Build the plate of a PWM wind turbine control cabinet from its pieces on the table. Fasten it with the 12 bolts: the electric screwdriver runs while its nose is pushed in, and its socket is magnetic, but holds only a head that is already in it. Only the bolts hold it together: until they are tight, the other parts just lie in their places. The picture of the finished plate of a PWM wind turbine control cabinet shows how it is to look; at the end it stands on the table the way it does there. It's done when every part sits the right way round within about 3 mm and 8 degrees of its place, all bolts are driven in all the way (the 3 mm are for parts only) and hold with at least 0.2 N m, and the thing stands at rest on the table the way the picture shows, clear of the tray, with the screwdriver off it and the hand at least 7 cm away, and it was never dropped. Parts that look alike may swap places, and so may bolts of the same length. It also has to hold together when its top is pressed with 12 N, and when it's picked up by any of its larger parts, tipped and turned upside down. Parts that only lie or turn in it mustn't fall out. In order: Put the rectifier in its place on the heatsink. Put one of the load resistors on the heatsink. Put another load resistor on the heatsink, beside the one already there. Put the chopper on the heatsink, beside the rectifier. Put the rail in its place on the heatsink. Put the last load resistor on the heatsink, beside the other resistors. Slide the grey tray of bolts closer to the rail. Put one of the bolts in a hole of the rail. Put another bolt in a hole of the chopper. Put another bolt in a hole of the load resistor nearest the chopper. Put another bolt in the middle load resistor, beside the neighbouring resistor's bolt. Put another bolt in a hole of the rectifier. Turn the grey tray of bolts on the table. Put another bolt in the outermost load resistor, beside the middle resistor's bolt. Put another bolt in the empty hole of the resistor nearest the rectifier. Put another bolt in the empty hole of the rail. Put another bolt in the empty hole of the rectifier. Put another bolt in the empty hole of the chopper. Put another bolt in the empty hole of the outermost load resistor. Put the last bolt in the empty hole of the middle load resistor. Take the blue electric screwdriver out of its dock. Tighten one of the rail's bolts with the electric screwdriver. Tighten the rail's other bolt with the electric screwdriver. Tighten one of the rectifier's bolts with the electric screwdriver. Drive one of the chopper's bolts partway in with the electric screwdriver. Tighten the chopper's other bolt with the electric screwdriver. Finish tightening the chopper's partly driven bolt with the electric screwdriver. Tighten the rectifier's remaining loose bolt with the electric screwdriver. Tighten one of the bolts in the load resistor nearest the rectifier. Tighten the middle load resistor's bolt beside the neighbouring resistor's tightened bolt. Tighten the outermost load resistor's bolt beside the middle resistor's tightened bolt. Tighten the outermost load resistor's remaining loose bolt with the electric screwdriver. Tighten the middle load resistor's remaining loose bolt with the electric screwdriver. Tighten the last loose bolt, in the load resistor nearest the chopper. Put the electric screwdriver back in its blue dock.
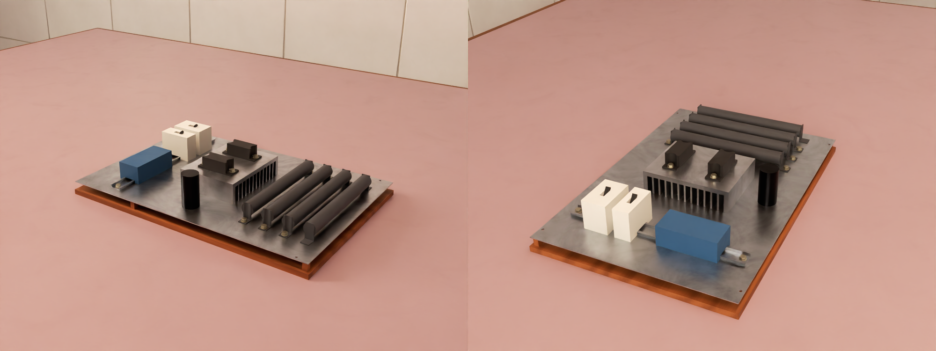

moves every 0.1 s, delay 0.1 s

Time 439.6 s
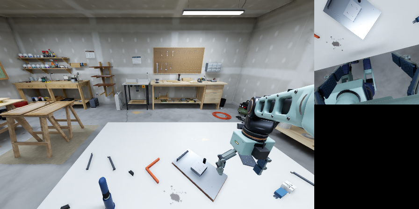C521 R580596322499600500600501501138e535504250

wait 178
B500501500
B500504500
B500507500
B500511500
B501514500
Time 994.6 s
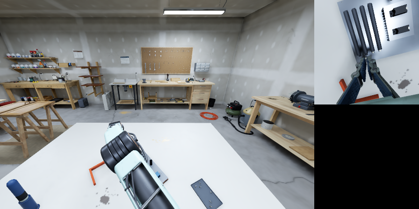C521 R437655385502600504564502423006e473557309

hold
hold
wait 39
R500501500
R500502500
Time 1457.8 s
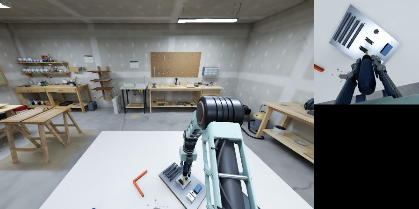C521 R546662371499600500600501501029e539527314

hold
hold
hold
R500505499
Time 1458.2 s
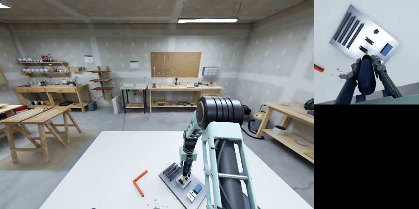C521 R546662371499600500600501501029e539527314

hold
hold
R500505500
hold
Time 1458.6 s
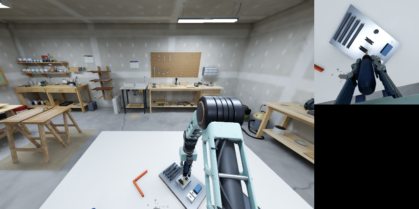C521 R546662371499600500600501501029e539527314

hold
hold
hold
hold
hold
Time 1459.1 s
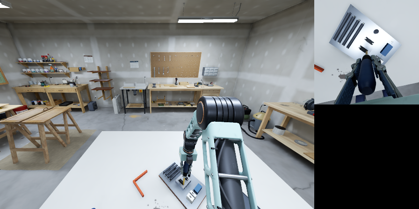C521 R546662371499600500600501501029e539527314

hold
hold
hold
hold
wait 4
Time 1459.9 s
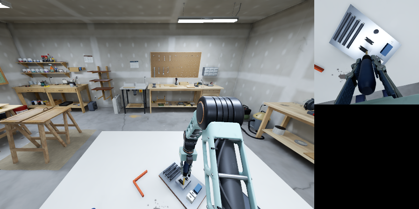C521 R546662371499600500600501501029e539527314

hold
hold
hold
hold
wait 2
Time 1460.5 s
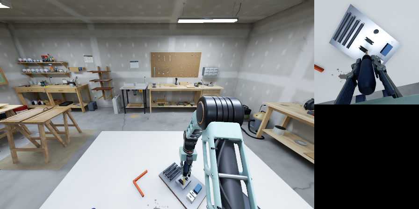C521 R546662371499600500600501501029e539527314

hold
hold
R500498500
R500488500
R500485499
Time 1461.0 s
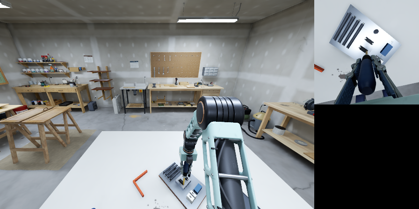C521 R546661371499600500600501501029e539526313

R500487499
R499489502
R497490505
R493493508
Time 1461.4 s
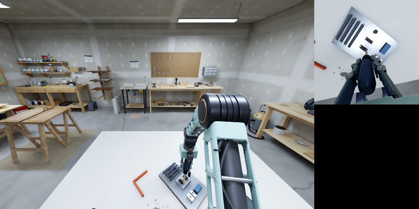C521 R545656371499600500600501501029e539524310

R490497511
R489500514
R489501513
R490502511
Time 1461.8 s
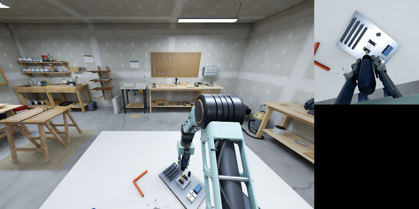C521 R542654375499600500600501501029e537525312

R491505510
R495507506
R498506503
R499503500
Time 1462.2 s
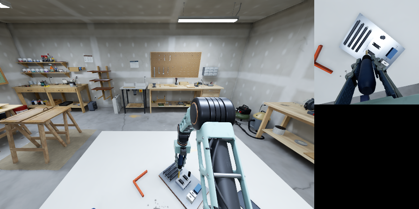C521 R538656379499600500600501501029e535528315

R500501500
hold
hold
hold
hold
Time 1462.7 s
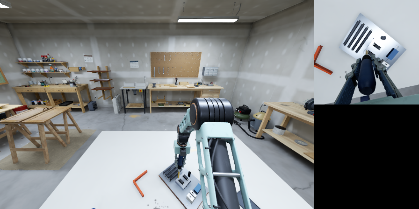C521 R538658379499600500600501501029e535528316

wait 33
R501500498
R503501497
R504502496
R503502497
R502501498
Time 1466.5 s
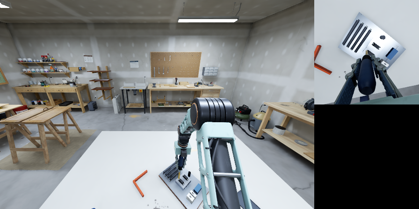C521 R539658378499600500600501501029e536528316

hold
R501499499
hold
hold
hold
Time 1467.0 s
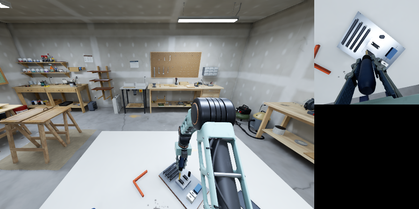C521 R539659378499600500600501501029e536528315

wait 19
R500501500
R500503500
R500504500
R500504500
R500505500
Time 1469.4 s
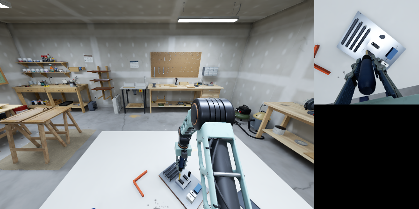C521 R539660378499600500600501501029e536529316

R500505500
R500505500
hold
hold
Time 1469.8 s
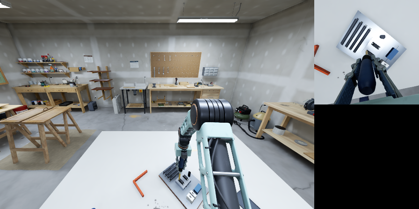C521 R539661378499600500600501501029e536530317

R500504500
hold
R500505500
hold
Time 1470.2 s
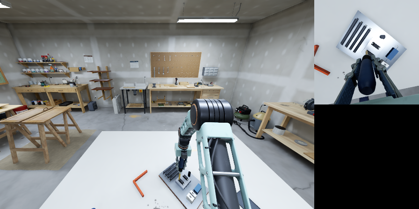C521 R539661378499600500600501501029e536530317

hold
hold
hold
R500505500
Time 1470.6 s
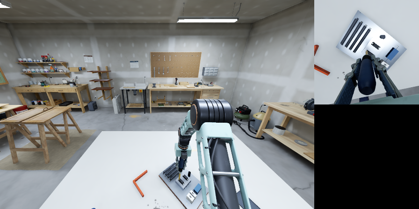C521 R539662378499600499600501501029e536530317

hold
hold
hold
hold
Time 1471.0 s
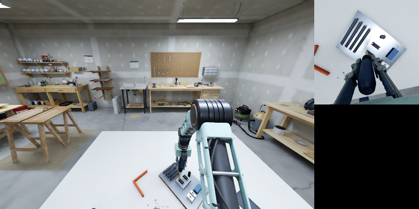C521 R539662378499600499600501501029e536530318

R500505500
hold
hold
hold
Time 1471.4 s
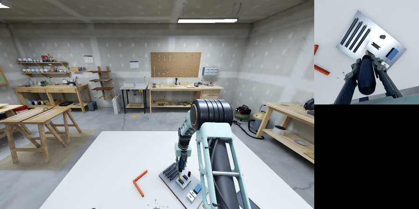C521 R539662378499600500600501501029e536530318

hold
hold
hold
hold
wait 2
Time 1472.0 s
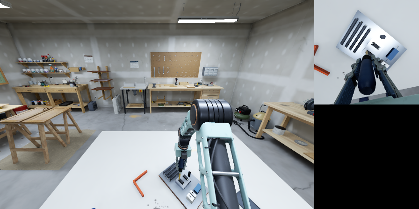C521 R539662378499600500600501501029e536530318

hold
R500505500
hold
hold
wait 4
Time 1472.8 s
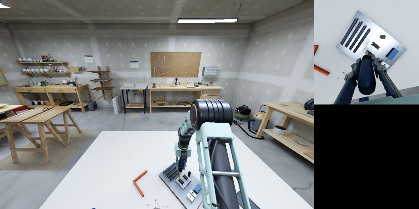C521 R539662378499600500600501501029e536530318

hold
hold
hold
hold
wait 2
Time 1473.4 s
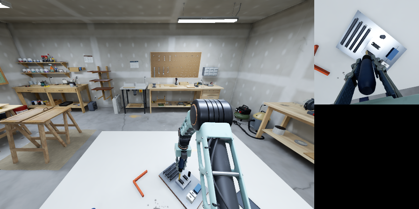C521 R539662378499600500600501501029e536530318

hold
hold
hold
hold
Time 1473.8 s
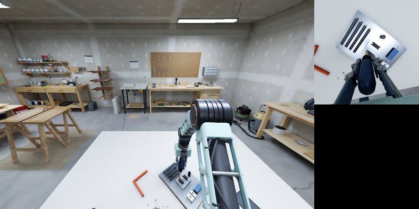C521 R539662378499600500600501501029e536530318

hold
hold
hold
hold
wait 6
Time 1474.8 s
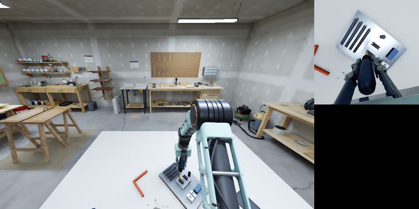C521 R539662378499600500600501501029e536530318

hold
hold
hold
hold
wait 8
